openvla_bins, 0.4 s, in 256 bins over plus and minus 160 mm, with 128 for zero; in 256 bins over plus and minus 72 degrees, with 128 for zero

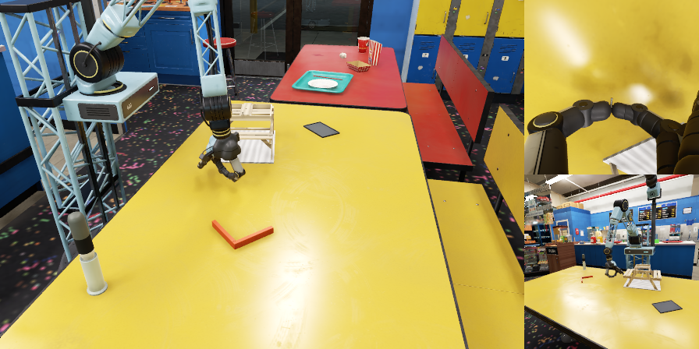R -114 8 1414, 9 78 62, -71 -39 58, 0, tips 0 -13 158, 30 122 159, 0 10 160, -30 119 161. Base. Camera 729, -1 -87 -49

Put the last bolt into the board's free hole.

128 123 126 128 126 127 0 128 128 128 128 126 130 128 127 128 128 127 129 128 128 128
